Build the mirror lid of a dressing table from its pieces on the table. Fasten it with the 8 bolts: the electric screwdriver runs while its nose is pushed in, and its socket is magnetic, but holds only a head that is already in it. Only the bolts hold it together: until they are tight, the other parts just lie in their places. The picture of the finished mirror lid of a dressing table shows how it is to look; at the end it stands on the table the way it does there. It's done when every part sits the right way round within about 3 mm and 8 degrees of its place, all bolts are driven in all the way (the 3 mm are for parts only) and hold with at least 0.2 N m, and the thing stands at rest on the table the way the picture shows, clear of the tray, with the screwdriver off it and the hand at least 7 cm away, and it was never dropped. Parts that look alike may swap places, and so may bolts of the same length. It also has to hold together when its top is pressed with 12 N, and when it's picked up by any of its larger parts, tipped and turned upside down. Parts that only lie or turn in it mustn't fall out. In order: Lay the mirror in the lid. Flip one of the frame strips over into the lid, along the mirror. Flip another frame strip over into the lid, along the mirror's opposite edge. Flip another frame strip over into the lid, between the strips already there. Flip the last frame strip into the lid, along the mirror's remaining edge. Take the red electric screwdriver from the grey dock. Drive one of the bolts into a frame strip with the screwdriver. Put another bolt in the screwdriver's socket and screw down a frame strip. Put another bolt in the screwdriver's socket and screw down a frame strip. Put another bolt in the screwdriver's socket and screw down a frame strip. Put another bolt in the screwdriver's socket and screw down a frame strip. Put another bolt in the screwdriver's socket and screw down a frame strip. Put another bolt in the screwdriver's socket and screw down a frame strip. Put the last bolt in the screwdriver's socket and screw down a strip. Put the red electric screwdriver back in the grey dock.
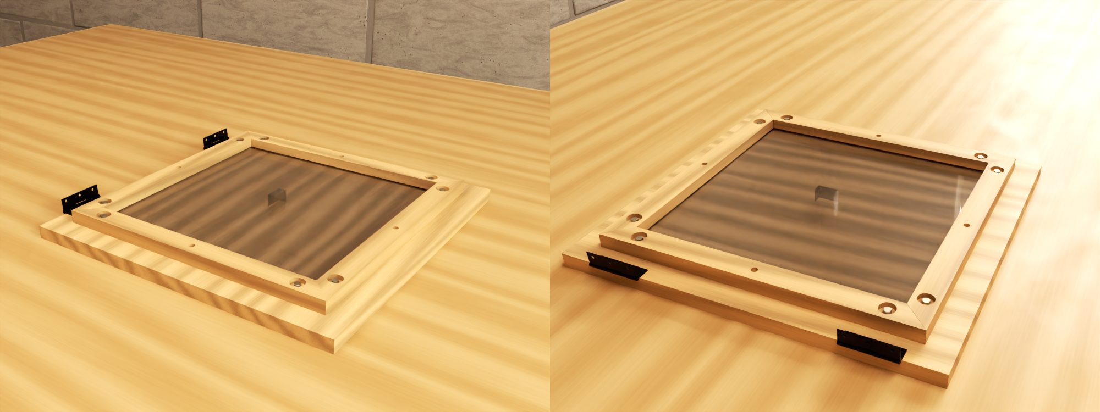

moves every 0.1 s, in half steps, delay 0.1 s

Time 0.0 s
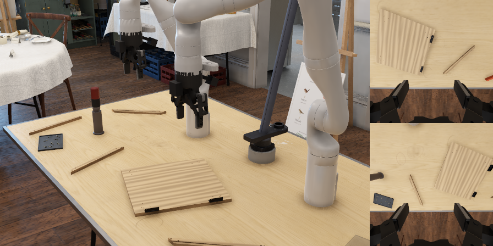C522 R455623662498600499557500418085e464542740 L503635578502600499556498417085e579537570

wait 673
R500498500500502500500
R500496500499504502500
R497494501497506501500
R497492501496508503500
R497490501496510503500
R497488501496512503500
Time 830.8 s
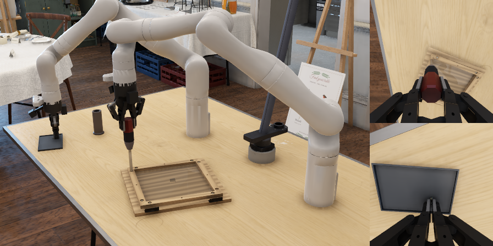C522 R366703722502600501470500595002e426574728 L450660638502600501581498559032e522572606

hold
hold
hold
hold
hold
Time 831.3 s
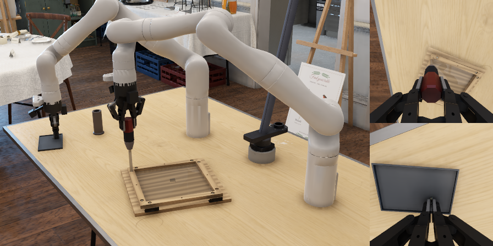C522 R366703722502600501470500595002e426574728 L450660638501600500581499559032e522572606

hold
hold
hold
hold
hold
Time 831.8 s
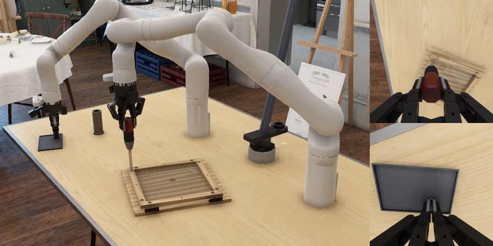C522 R366703722502600501470500595002e426574728 L450660638501600500581499559032e522572606

hold
hold
hold
hold
hold
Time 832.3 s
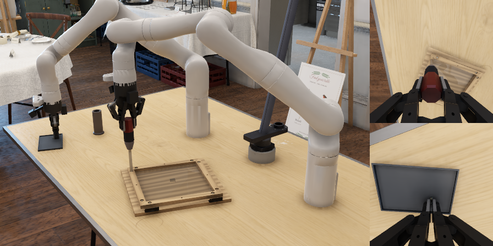C522 R366703722502600501470500595002e426574728 L450660638501600500581499559032e522572606

hold
hold
hold
hold
hold
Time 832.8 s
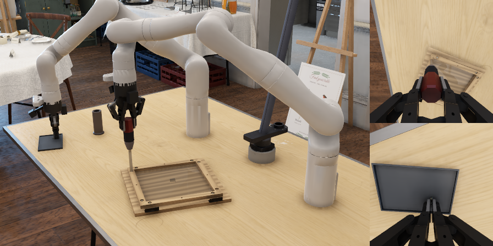C522 R366703722502600501470500595002e426574728 L450660638501600500581499559032e522572606

hold
hold
hold
hold
hold
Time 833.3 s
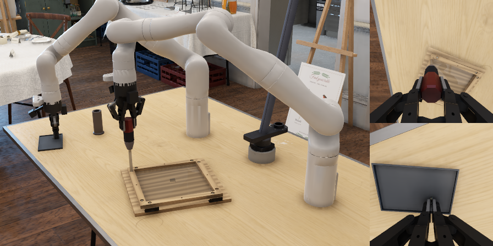C522 R366703722502600501470500595002e426574728 L450660638501600500581499559032e522572606

hold
hold
hold
hold
hold
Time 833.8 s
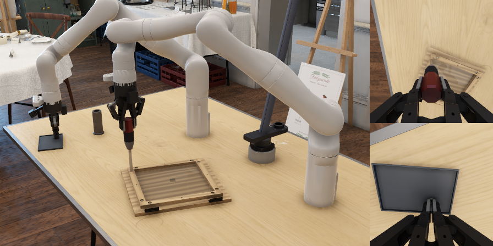C522 R366703722502600501470500595002e426574728 L450660638501600500581499559032e522572606

hold
hold
hold
hold
hold
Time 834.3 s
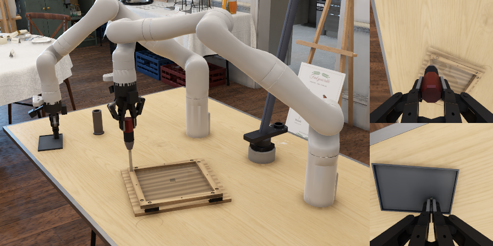C522 R366703722502600501470500595002e426574728 L450660638501600500581499559032e522572606

hold
hold
hold
L500510500
hold
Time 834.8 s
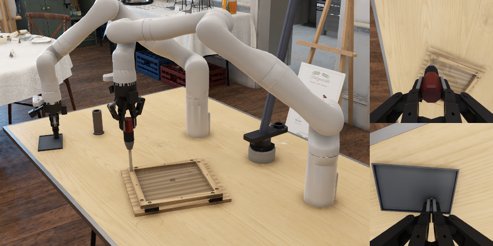C522 R366703722502600501470500595002e426574728 L450660638501600500581499559032e522572606

L503512499
hold
hold
hold
L500512500
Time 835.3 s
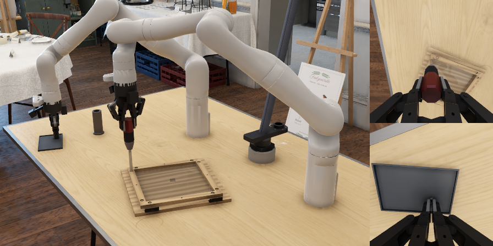C522 R366703722502600501470500595002e426574728 L450661638501600500581499559032e522572606

hold
hold
L503510499
hold
hold
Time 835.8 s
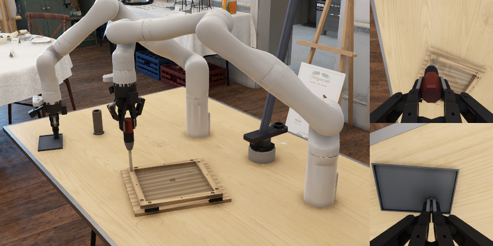C522 R366703722502600501470500595002e426574728 L450661638501600500581499559032e522572606

hold
L501512498
hold
hold
L500512500
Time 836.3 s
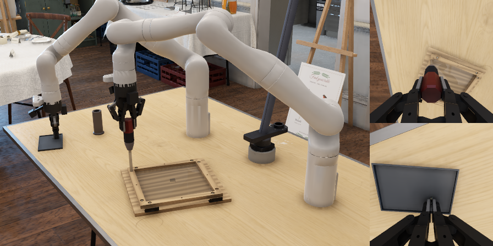C522 R366703722502600501470500595002e426574728 L450661638501600500581499559032e522572606

hold
hold
L502512501
hold
L503512499
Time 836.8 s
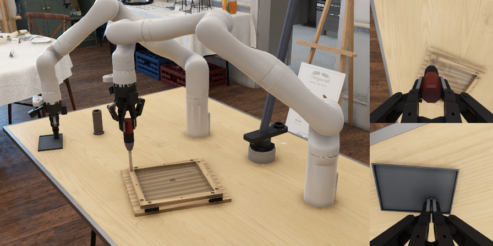C522 R366703722502600501470500595002e426574728 L450661638502600500581499559032e522572607

hold
L503514499
hold
hold
hold
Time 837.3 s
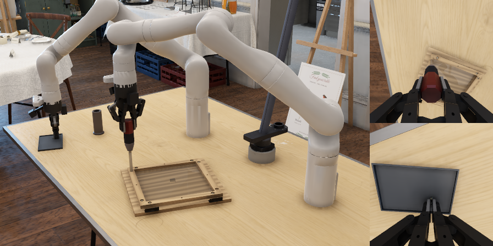C522 R366703722502600501470500595002e426574728 L450662638501600500581499559032e522572606

hold
hold
hold
hold
hold
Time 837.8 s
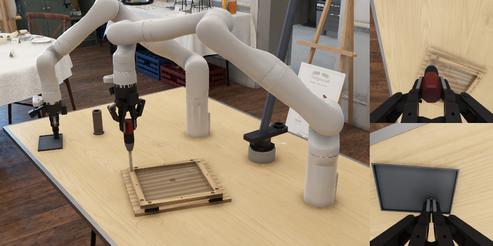C522 R366703722502600501470500595002e426574728 L450662638501600500581499559032e522572606

hold
hold
hold
hold
hold
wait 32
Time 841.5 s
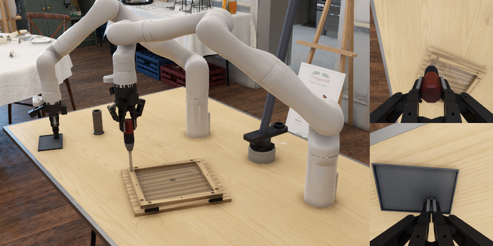C522 R366703722502600501470500595002e426574728 L450662638501600500581499559032e522572606

hold
hold
hold
hold
hold
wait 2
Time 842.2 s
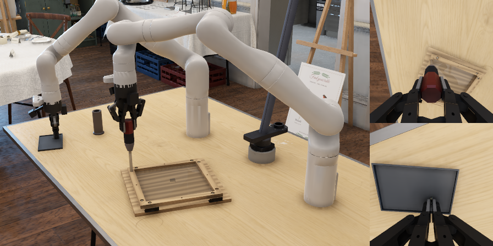C522 R366703722502600501470500595002e426574728 L450662638501600500581499559032e522572606

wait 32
R500498500 L500510500
R501482498 L501504498
R503462495498498499500 L503498499
R516442479493490496500 L503492499
R537446463487480490500 L502488501
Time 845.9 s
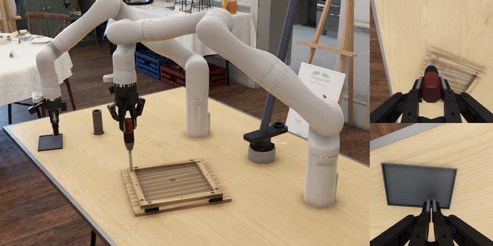C522 R367696720503600499467502594002e429570728 L450661638501600500581499559032e522571606

R559464444480466487500 L500482500
R571482430474458485500 L501472498
R575492423469456485500 L502462497
R577492424467456486500 L508452490
R580492423464458487500 L518432476
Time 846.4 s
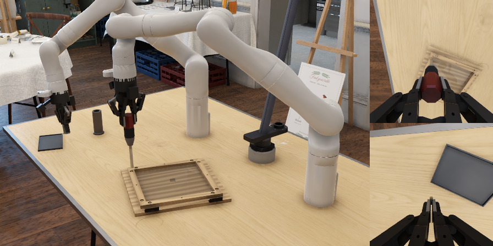C522 R383690704517597482440525576002e432567735 L451655637502600500581498559032e522571607

R581492424463458489500 L531426460
R579492425461460492500 L544436446
R577492424459460495500 L550450443
R577492424458462497500 L552464440
R580490423456464496500 L550472443
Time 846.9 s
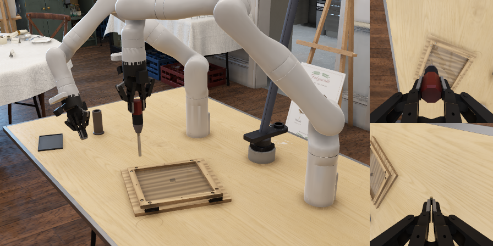C522 R404688684535585460420549535002e430570745 L461639625501600500581499559032e533558599

R580490423455466498500 L539480455
R579492425453466502500 L525484471
R577494424452470503500 L512490486
R577494424451472505500
R575492423450474507500
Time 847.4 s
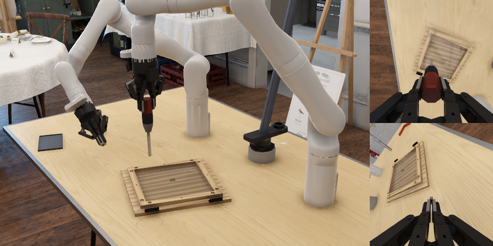C522 R427686661550562440416551482002e423585757 L468635616502600500581499559032e543550592

R575492423449476506500
R574492424448478508500
R577494424447482509500
R577494424446484511500
R577496424448486512500
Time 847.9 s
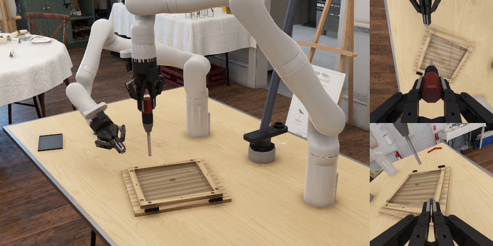C522 R445684643559538429419529448002e415607762 L468635616502600500581499559032e543550592

R571494425453490510500
R569494429458494509500
R559498435472498505500
R550504443485500503500
R537506454
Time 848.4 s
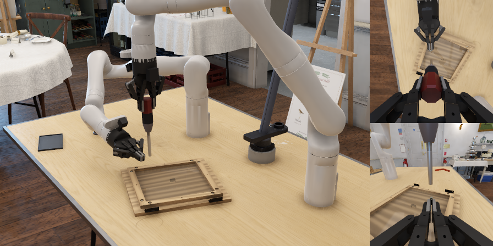C522 R464683622562516423422500437002e409641756 L468635616502600500581499559032e543550592

R526508469
R513504484500500500500
hold
hold
hold
R500500500
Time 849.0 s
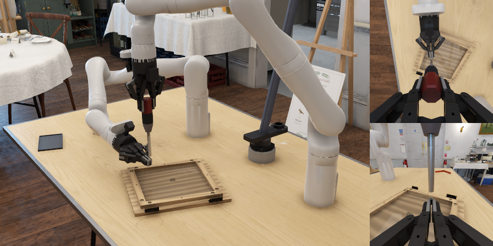C522 R468684618562516423423499437002e408644752 L468635616502600500581499559032e543550592

hold
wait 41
R501498498495500504500
R499498497489500508500
R500496496483500514500
R500494496478500520500
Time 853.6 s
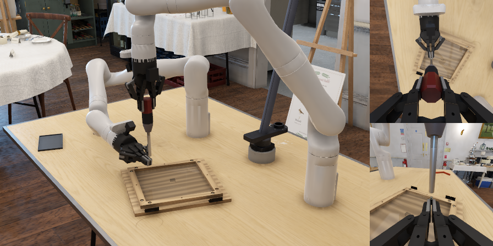C522 R467683618561514422423490437002e409648753 L468635616502600500581499559032e543550592

R505492496478498520500
R500494496482500515500
R499492497490500510500
R498492499495500504500
R500492500
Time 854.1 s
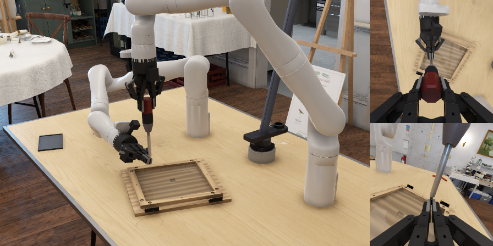C522 R468681617561511421426472439002e410653755 L468635616502600500581499559032e543550592

R500494500
R498494499
hold
R497498498
hold
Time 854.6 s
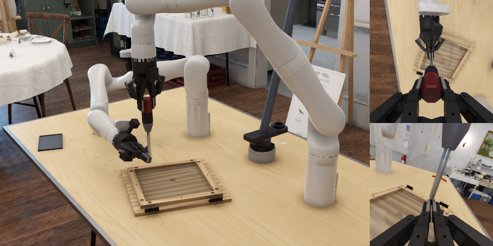C522 R467680617561511421426472439002e410652754 L468635616502600500581499559032e543550592

R498498499503500495500
R500498500509500489500
R502498501513500484500
R503498502516500479500
R503498502516500479500
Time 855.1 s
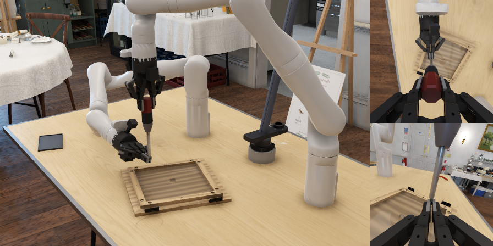C522 R468680617562511422424484437002e409650754 L468635616501600500581499559032e543550592

R503498502514500483500
R503498502510500487500
R503498502507500492500 L500502500501496498500
L500502500500484500500
L501500498502470501500
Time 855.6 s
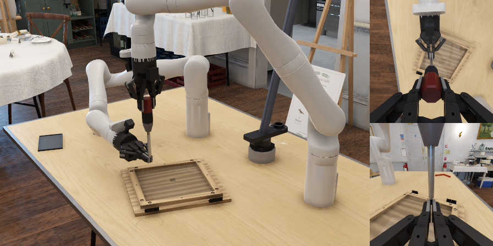C522 R468680617563511423422500437002e409647752 L468635616502600500579499561032e543550592

R500498500498500499500 L500500500502462501500
L500500500500460500500
L499500502499462502500
L500500500499462502500
L500498500500460500500
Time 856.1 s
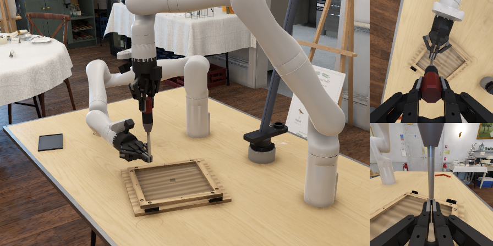C522 R468680617563511423422500437002e409647752 L468635616501600500550500586032e544550594

L500498500500460500500
L500500500500462500500
L500498500500462500500
L500498500500462500500
L500498500500462500500
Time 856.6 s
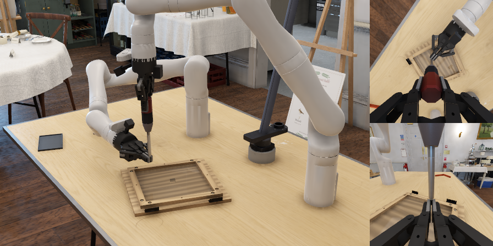C522 R468680617563511423423500437002e409647752 L468635615500600500519500598032e544549596

L500498500499462502500
L500498500499460502500
L500498500500460500500
R500498500 L498498499500464500500
L500500500500478500500
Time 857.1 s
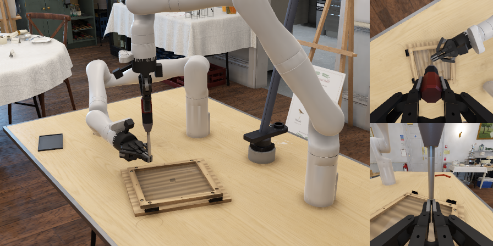C522 R468680617563511423422500437002e409647752 L468635615500600500482500598032e545549599

R500498500
hold
R500498500
L500498500
hold
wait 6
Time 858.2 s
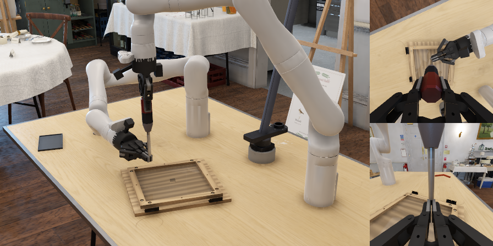C522 R468680617563511423422500437002e409647752 L468635615500600500476500597032e545549599

hold
hold
hold
hold
hold
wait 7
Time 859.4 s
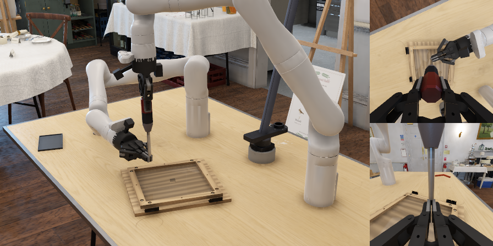C522 R468680617563511423422500437002e409647752 L468635615500600500476500597032e545549599

hold
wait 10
R500500500500500500508
hold
hold
hold
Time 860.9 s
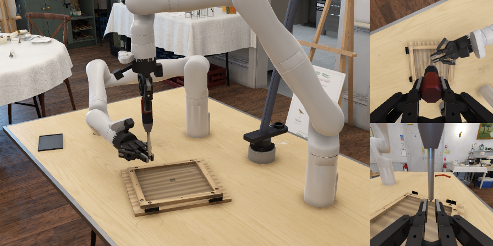C522 R468680617563511423422500437014e409647752 L468635615500600500476500597032e545549599

R499500502
R490500513
R477498529502500501500
R465496551511500509500 L511496497
R460494567522500519500 L525494496
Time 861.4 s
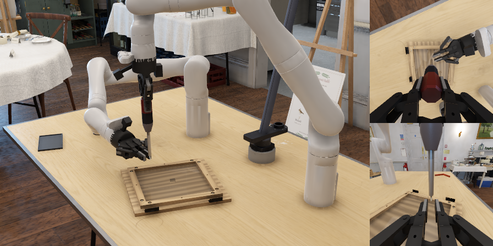C522 R465680622563512423422500437014e409645755 L468635615500600500476500597032e545549599

R460492576531500526500 L547500490
R462494580540498531500 L566512484
R461492582544498536500 L578518479
R459492582546500537500 L584518480502500501500
R460494583546500537500e591306459 L586518481
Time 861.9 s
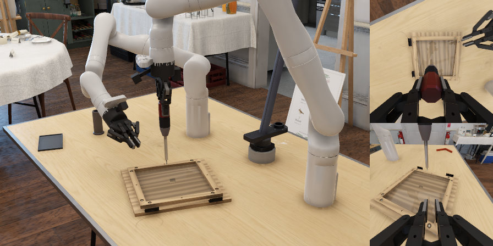C522 R454677643553553434422499437014e418600763 L484638611499600500476500597032e558542597

R461494582546498537500 L585520483
R461494582546498537500 L588520482
R460494583546500537500 L589520481
R460492583546498537500 L586520481
R457490581546498537500 L581522481
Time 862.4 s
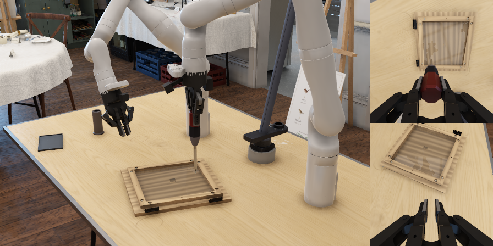C522 R442675668526591467423499437014e450552747 L510645605498600501476499597032e582533593

R458490580546500537500 L572528481500500500500
R463490575543500533500 L562532484502500501500
R470490559534498526500 L539532492
R478492540523498520500 L517526498
R489496519514500512500 L504516500
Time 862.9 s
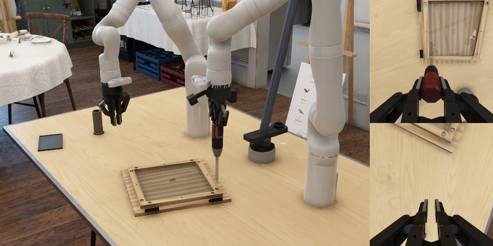C522 R433673686501600499423500436014e468540733 L523653602498600501476498597032e592532592

R497500505 L502506501
R500502500
hold
hold
hold
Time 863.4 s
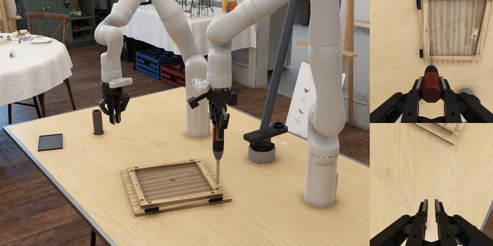C522 R433672686499600501423500437014e469540731 L524654602498600501476498597032e591532592

hold
hold
hold
hold
hold
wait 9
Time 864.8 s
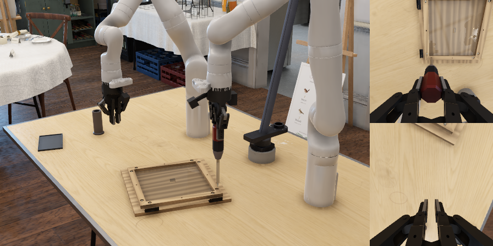C522 R433673686499600501423500437014e469540731 L524654602498600501476498597032e591532592

hold
hold
hold
hold
hold
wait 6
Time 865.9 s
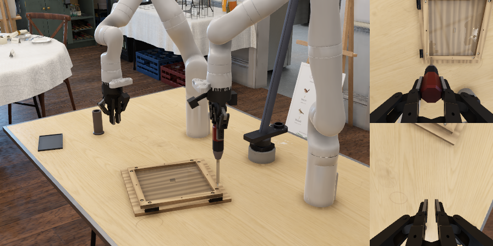C522 R433673686499600501423500437014e469540731 L524654602498600501476498597032e591532592

hold
hold
hold
hold
hold
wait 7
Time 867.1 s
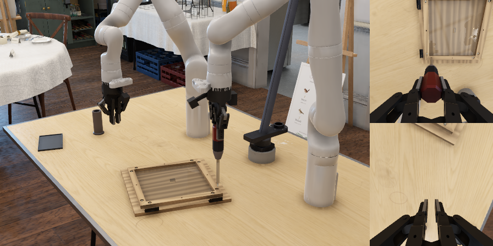C522 R433673686499600501423500437014e469540731 L524654602498600501476498597032e591532592

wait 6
L498504499
L497512498
L497514496
L499508497
L498504499
